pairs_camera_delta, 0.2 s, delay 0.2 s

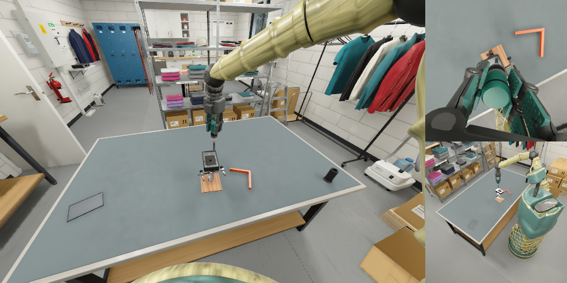R 7 -66 679, 0 80 60, 82 34 -45, 32. Base. Head 11 36. Camera 708, 0 -81 -59

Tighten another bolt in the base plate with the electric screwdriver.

position x=+0 y=+2 z=+1 rotation rx=+0.0 ry=+0.1 rz=-0.2 grip=-22 | base forward=+0 left=+0 turn_left=+0.0
